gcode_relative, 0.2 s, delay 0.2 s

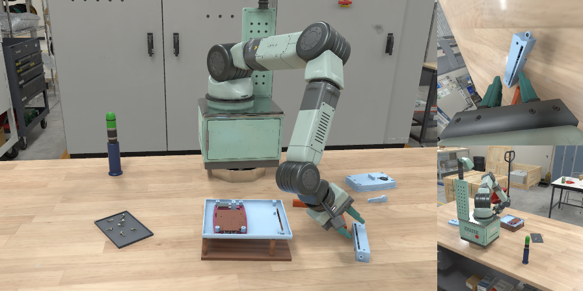R 455 209 50, -15 72 -68, 14 -67 -73, 37. Camera 1257 -218 573, -93 11 -35, 11 99 1

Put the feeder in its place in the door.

G91 G1 X-0.6 Y0.6 Z-0.2 A-2.5 B-0.7 C7.8 S41.1
